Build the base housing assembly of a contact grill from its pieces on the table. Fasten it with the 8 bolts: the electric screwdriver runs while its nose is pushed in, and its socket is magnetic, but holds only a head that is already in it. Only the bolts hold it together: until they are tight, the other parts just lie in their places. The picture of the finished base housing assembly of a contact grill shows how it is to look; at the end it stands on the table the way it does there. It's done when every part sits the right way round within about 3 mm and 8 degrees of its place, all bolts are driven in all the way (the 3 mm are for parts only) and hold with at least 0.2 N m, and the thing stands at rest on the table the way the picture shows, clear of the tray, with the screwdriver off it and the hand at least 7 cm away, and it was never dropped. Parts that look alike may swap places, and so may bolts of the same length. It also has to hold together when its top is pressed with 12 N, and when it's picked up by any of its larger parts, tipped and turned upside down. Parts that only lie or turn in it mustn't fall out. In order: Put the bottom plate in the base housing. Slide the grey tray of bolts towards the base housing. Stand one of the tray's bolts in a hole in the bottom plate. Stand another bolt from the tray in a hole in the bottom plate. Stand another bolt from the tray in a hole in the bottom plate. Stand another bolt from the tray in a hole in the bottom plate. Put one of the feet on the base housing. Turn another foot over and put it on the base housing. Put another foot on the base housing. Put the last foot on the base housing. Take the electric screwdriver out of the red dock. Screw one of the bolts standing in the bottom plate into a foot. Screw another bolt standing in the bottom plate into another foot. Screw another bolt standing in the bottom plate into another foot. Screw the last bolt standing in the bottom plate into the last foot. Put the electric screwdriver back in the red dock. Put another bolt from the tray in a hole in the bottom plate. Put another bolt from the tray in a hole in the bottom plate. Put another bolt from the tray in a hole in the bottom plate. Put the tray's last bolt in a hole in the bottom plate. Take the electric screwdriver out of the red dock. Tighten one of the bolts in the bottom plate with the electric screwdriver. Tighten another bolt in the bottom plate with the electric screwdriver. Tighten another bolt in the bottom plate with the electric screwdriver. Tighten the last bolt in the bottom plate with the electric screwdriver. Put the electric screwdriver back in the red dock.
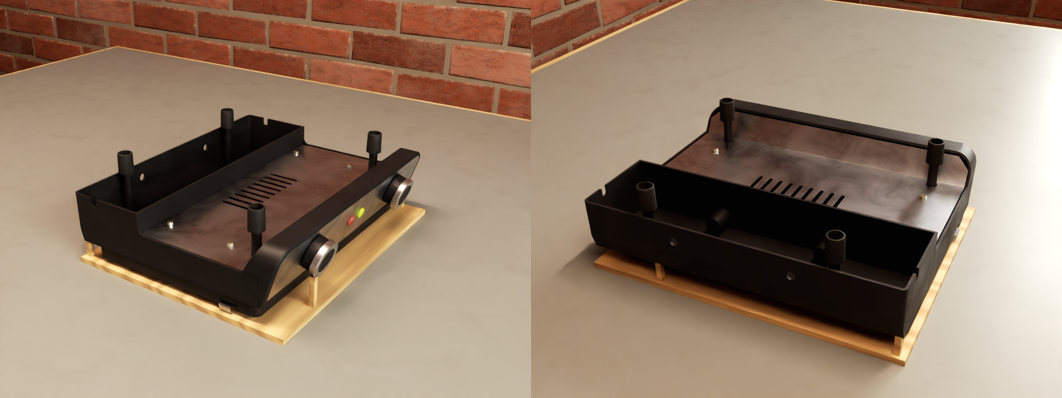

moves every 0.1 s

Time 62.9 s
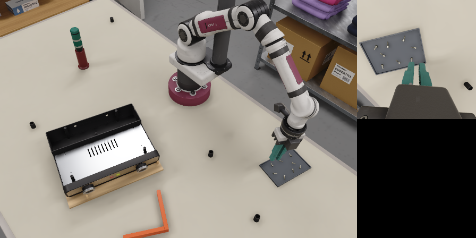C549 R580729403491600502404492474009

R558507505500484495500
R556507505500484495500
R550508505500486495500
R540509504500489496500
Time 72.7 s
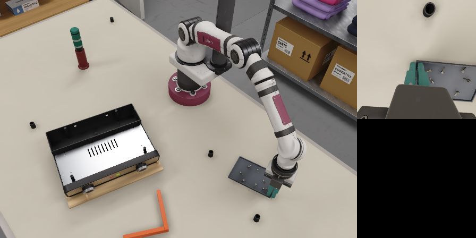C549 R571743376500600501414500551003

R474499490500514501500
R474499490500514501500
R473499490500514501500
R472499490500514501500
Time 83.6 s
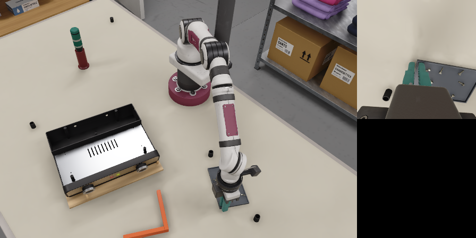C549 R533742365503600502468499595007

R502489504503477493500
R502490506504474492500
R501492508505472492500
R500495510506472493500
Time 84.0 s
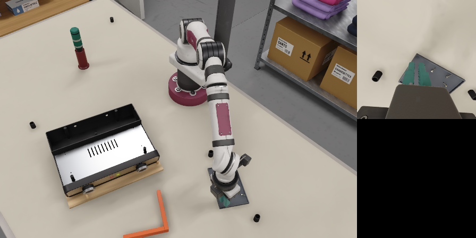C549 R533737368512599511433500575007

R500497512507472493500
R500499514508473494500
R499499515508473494500
R498500517509472495500
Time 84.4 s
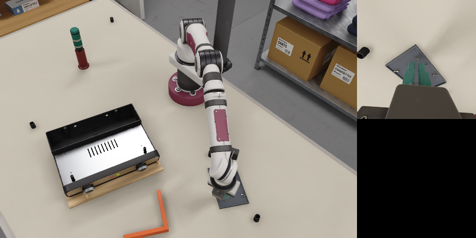C549 R534737372513596524412500548007

R497500517509472496505
R497499517509472498500
R497498517509472498500
R497499517510472499500
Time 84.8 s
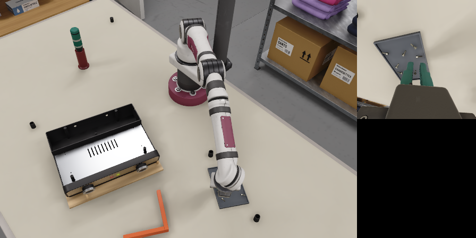C549 R533737380503591541400501505012

R497500516510472500500
R496500515510472501500
R496499513509472502500
R496499514509473503500
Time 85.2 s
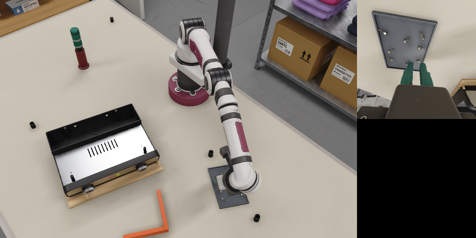C549 R532736386483585550406501466012

R497499516509473504500
R498498514509473505500
R499497508508472505500
R500498500507472506500
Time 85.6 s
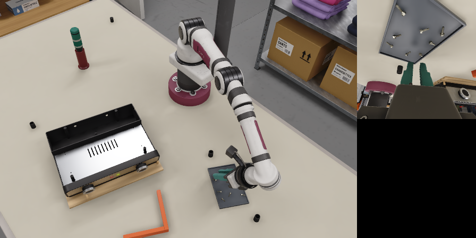C549 R532736391458577548426501433012

R501498493507472507500
R501498488506473508500
R501499485505473508500
R501500484504472508500
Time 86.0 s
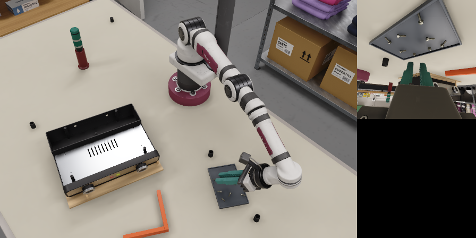C549 R532735387434568533457501410012

R501500485504472509500
R501501486502475508500
R502503487501479507500
R502508490500486504500
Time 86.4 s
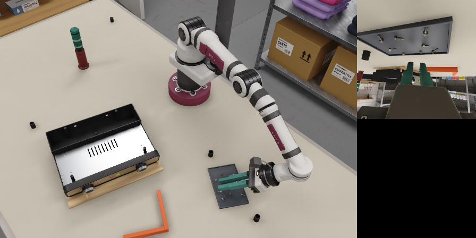C549 R533736382420559511488502401012

R502513493
R501512497
R501506499500500500500
R500501499
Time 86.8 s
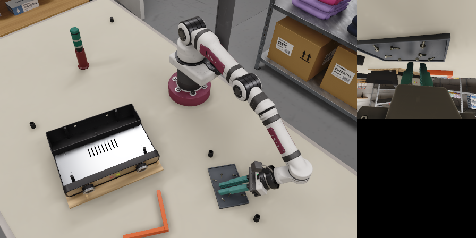C549 R533740381419558508491502400012

hold
hold
hold
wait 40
R500502500500497500500
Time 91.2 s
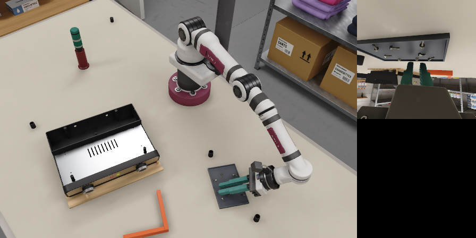C549 R533740381419558508491502400012

R500505500500494500500
R500507500500493500500
R500507500500494500500
hold
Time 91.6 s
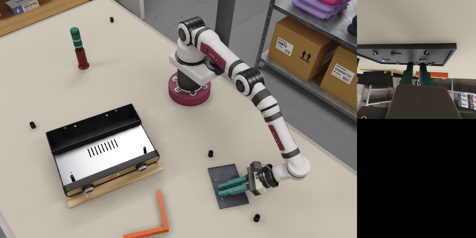C549 R533743381418558501500502400012

hold
R501501500
R501501500500500499488
R500501500
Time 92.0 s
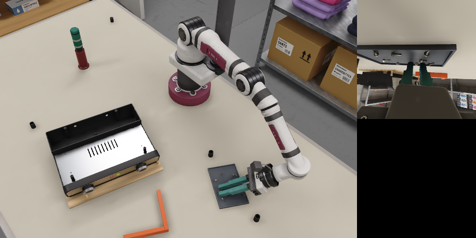C549 R533743381419558501500502400012

R499501500500500500500
hold
R500501500
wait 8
R500500500500501499500
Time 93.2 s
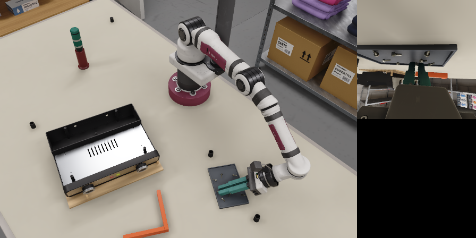C549 R533743381419558501500502400006

R500496502500506498500
R499491504500512496500
R494485507499519495500
R491482510499524494500
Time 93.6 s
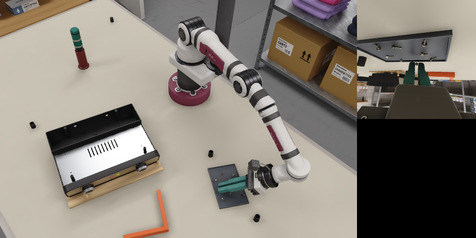C549 R532739382423562512485501401006

R492487512498527494500
R494494512498529494500
R492498513497529494500
R488498514496529493500
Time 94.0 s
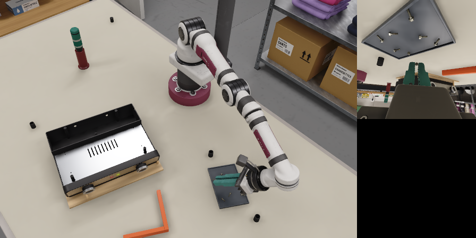C549 R529735386439570537448501414006

R486496515496529494500
R486496516495529494500
R486496515494528495500
R485496515493528496500
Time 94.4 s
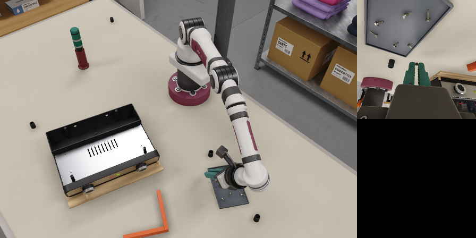C549 R523734391463577552419501441006

R485496514493528497500
R484496513493529497500
R484496512493529498500
R485496511493528498500
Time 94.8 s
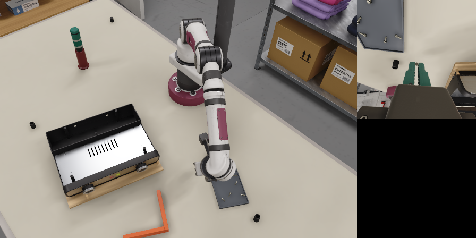C549 R516732396489584553402501479006

R485496511493528499500
R485495511493528500500
R485495511493528502500
R484495511493528503500
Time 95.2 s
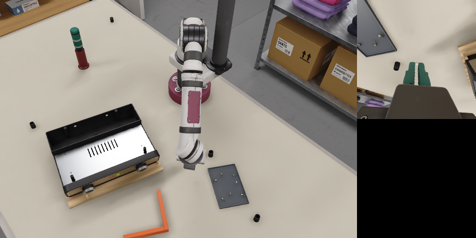C549 R510731400509589544402501519006

R483496511493528503500
R482496510493528503500
R482496510494528504500
R482496509495527505500
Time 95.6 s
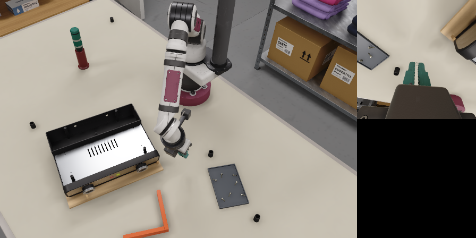C549 R502729405520594529417501556006

R481496509495527506500
R480496509495528506500
R480496510496528506500
R480495510497528507500
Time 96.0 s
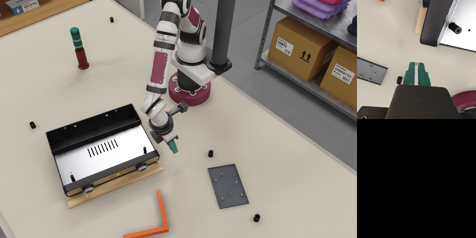C549 R494727408521597515442501581006

R480495511498528507500
R480496511498528508500
R480496511499527508500
R479496511500528508500
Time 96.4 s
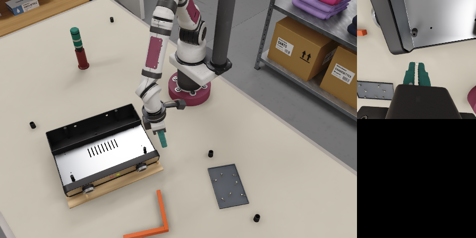C549 R484725413514599502483500599006

R479495512501528508500
R479494513501528508500
R479495513502528508500
R479496512503528508500
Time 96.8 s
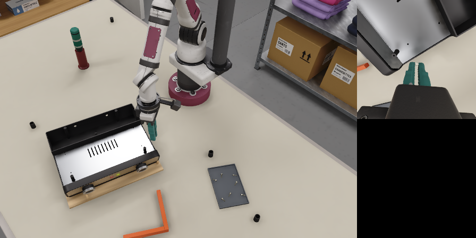C549 R475723419504600499523500597006

R479496512504528508500
R479495513504528508500
R478495514505528507500
R479496514506528506500
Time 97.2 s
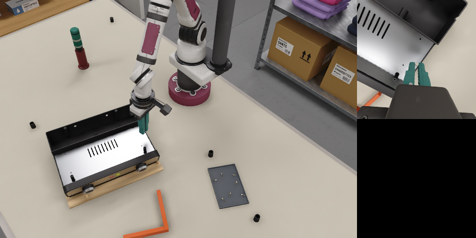C549 R467721424495600505560499580006

R482497513506528506500
R485498511506526506500
R487501511506522504500
R488505510504516503500
